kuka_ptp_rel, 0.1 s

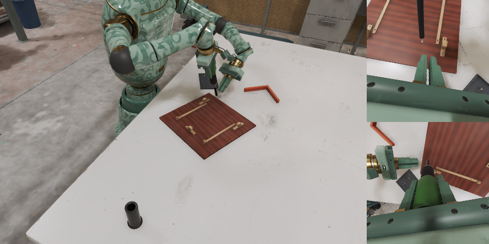R joints 113 54 -86 108 135 -95 84, 515 -190 225, 9 35 -93, 1 -94 -35, 36. L joints 81 14 -76 73 127 -75 129, 534 -77 71, -21 -70 -68, -90 41 -14, 6. Torso joints 216. Base. Camera 815 -1074 792, -32 66 -68, 90 44 0

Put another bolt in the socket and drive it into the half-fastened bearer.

R: PTP_REL {A1 2.05, A2 -1.96, A3 -1.69, A4 0.94, A5 1.13, A6 -2.37, A7 3.98}
R: GRIP(0.8)
L: PTP_REL {A1 2.57, A2 1.17, A3 -2.75, A4 5.63, A5 -3.65, A6 -2.74, A7 0.67}
L: GRIP(8.1)
